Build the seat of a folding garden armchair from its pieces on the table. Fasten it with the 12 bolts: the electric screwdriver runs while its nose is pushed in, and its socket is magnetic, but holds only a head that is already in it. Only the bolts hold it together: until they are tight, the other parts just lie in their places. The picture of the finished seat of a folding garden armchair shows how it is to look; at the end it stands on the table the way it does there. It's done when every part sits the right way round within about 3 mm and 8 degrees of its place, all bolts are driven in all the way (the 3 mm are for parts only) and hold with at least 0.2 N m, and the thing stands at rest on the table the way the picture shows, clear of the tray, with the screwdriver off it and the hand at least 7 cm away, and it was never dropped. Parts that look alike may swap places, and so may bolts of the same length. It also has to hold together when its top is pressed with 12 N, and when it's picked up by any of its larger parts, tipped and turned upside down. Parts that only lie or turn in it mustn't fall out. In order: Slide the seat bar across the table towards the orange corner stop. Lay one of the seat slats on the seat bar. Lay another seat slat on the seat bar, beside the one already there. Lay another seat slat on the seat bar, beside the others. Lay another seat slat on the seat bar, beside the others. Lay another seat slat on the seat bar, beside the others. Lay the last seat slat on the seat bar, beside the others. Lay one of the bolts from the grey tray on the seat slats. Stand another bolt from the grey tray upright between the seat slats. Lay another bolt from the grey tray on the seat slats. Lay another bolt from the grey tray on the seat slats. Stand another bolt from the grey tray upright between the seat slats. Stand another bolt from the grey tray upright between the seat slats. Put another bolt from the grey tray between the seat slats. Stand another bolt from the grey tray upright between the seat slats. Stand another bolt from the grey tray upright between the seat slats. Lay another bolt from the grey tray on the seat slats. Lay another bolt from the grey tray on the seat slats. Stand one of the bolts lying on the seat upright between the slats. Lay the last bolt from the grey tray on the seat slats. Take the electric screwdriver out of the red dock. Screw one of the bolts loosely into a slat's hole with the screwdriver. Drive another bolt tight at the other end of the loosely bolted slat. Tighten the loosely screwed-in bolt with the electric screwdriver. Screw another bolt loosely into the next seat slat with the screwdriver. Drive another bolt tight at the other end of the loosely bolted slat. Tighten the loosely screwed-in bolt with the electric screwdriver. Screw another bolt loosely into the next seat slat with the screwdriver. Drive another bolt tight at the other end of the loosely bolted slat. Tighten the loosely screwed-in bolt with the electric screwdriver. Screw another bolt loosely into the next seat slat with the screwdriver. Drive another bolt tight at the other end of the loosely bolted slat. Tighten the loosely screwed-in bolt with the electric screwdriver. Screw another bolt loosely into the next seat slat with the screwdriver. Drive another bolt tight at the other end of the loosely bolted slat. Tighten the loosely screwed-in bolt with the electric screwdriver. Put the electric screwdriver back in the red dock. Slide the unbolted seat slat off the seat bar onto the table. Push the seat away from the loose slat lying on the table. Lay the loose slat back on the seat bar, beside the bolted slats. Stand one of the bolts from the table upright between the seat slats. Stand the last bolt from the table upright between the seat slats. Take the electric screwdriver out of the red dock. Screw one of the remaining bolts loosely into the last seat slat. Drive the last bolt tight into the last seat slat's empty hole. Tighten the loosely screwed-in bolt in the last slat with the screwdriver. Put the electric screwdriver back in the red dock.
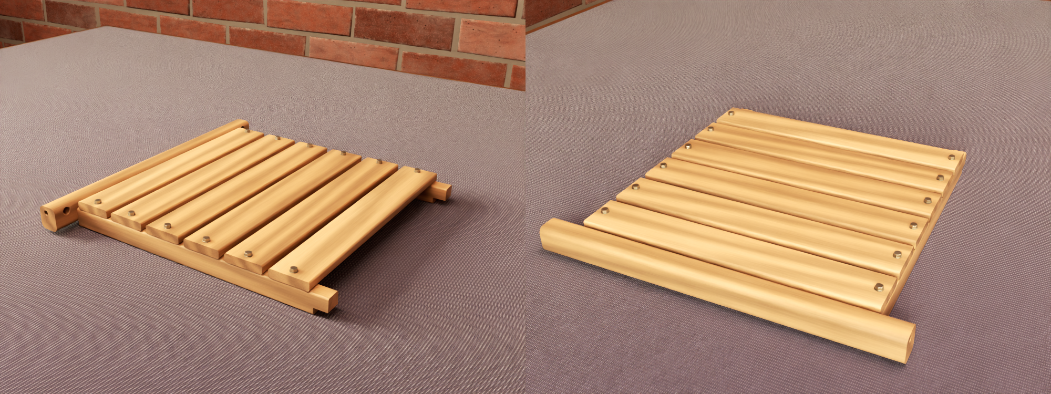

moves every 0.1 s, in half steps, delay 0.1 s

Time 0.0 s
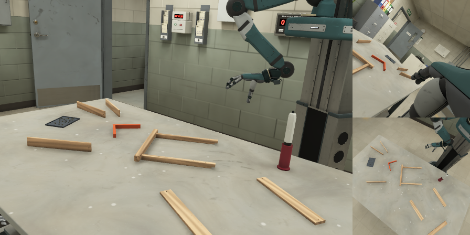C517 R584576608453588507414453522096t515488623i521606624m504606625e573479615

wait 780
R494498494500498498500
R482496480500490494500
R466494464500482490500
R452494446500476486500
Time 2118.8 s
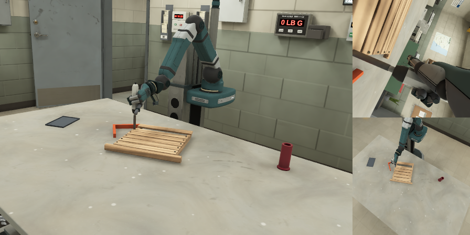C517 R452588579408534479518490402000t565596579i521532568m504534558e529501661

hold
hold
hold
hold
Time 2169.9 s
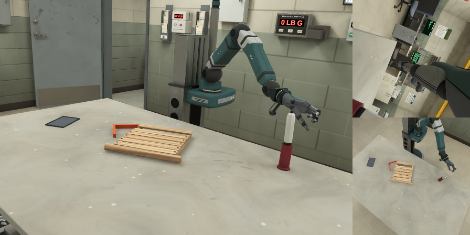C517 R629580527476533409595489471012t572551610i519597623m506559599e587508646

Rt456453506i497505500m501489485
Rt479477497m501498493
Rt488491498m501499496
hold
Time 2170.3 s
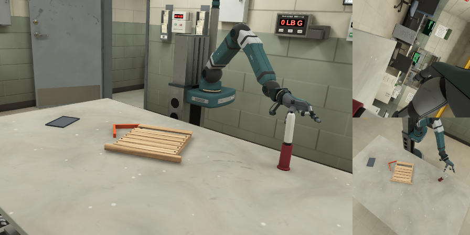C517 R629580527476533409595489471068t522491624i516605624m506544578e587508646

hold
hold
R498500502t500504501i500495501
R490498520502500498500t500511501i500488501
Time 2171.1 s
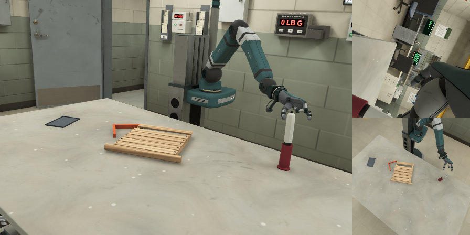C517 R626579536476536410595488470049t515502624i515590626m506543575e584502652

R460494594512504492500t500510486i500491486
R458494592514504494500t500507499i501495499m500500499
R458492588514504494500t500515496i502486495m500500497
R454494586514506492500t499501496i500500496m499500500
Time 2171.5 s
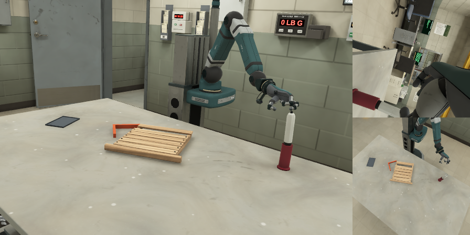C517 R618578555476545414593486467030t516515611i515578611m506543574e579492665

R448498584516508492500t499497495i500503495m500500501
R434498576516512492500t500493497
R420496562516518492500
R408496540516522490500
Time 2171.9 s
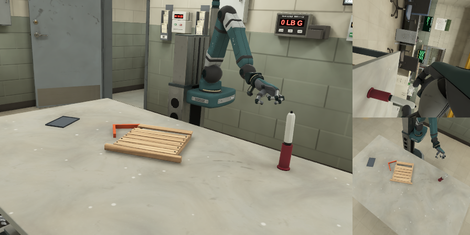C517 R606578575474556421590484459029t515517607i516577608m506543574e570485684

R400498520516526490500
R398500504516528490500
R396500492514530492500
R394500486512530492500
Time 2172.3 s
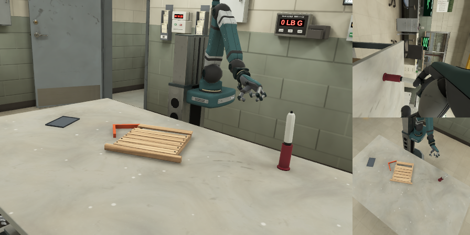C517 R589578579466565432581483444029t516516607i516578608m506543574e566483690

R394498486512530490500
R394496490512532490500
R392494496510532490500
R390494499510532490500
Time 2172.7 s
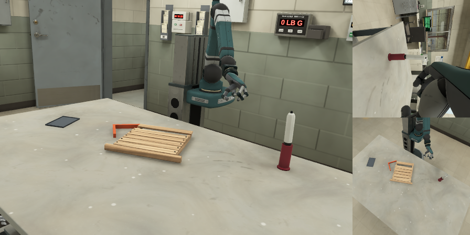C517 R568578578458573446566484427029t516516607i516578608m506543574e564483691

R388496501510532490500
R388498503510532490500
R388498507508532490500
R392500516508532488500
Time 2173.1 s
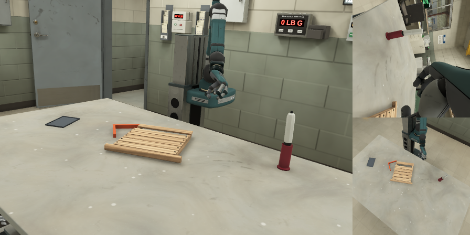C517 R547578579454579461547485413029t516516607i516578608m506543574e562483692

R394500522506532488500
R394500526506532488500
R392498526506534488500
R392504526508534486500
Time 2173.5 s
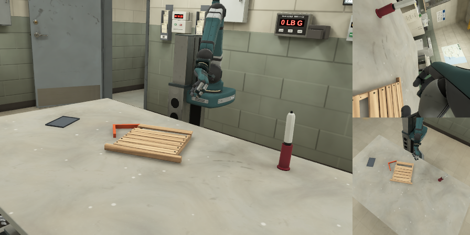C517 R527578583454585475525486404029t516516607i516578608m506543574e560483691

R396516524508534486500
R406536520508532484500
R418556516506532480500
R442576514508528478500
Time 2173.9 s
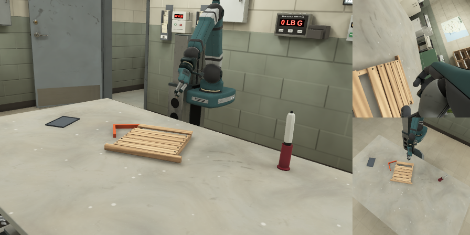C517 R508581588459591490501490401029t516516607i516578608m506543574e556484687

R466586510508524480500
R484590508506520482500
R492586504506516484500
R494570502504512486500
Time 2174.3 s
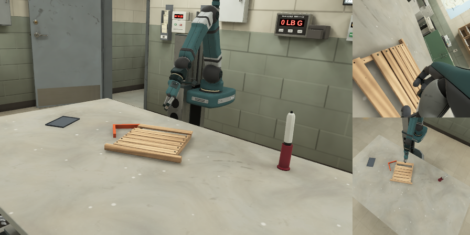C517 R501598590473596501482496402029t516516607i516578608m506543574e548488675

R496550500504510490500
R498526500
R500510500
hold
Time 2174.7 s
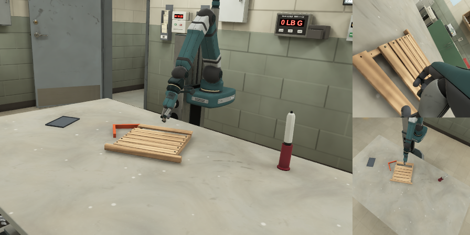C517 R500610591481598506475501403029t516516607i516578608m506543574e543492668

hold
hold
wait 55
R500504500t500503500i500497500m500500499
R500508500t501505499i501495499m500500497
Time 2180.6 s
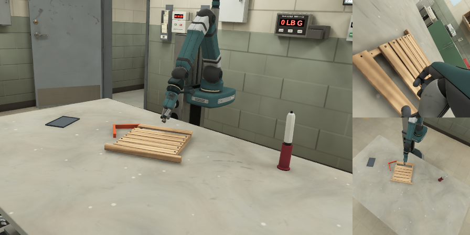C517 R500610591480598506475501403029t516516607i516578608m506543574e543492668

R498510500t500501500i500499500m499500500
R498510500m500500501
R500512500
R500512500t500498500
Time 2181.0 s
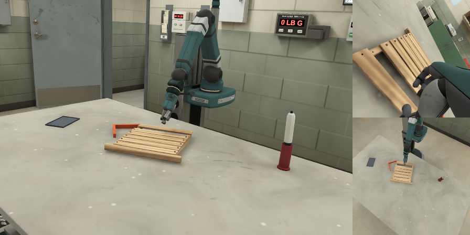C517 R500612591480598506475501403027t516518607i516576607m506543574e542493666

R500512500t501500500i500499500
R498512500
R498512500t500501500
R498512498
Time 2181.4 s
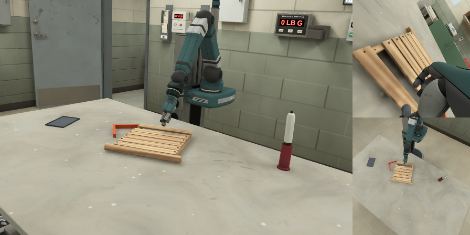C517 R500614591480598506475501403026t517518607i516575608m506543574e542494665

R500512500
R500512500
R500512500
R498512498
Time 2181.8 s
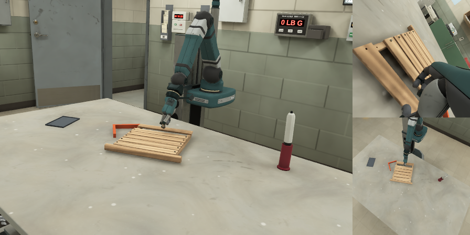C517 R500617590480598506475501403026t516518607i516575608m506543574e541495664

R498512500
R498510500
R498510500
R500510500
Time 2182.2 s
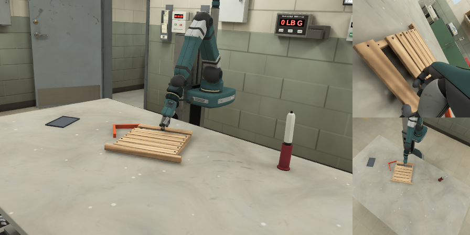C517 R499619590480598506475501403026t516518607i516575608m506543574e540496662

R500510500
hold
hold
hold
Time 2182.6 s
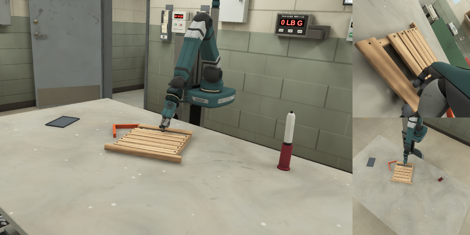C517 R499621590480598506475501403026t516518607i516575608m506543574e539497661

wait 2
Rt500501500i500499500
Rt500504499i500495499m500500498
Rt500508498i501492497m500500497
Rt501511497i502489496m500500497
Ri501493498m500500497
Rt501509498i501492498m500500497
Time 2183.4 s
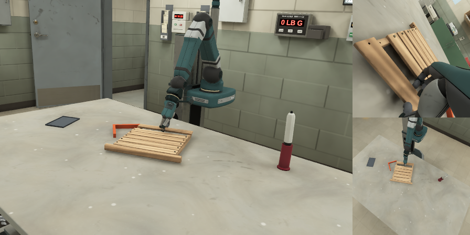C517 R499621590480598506475501403020t516522606i517571606m506544571e539497661

R502502500t501510498i501490498m500500497
Rt501510497m500500497
Rt501511497m500500497
Ri502490496m500500497
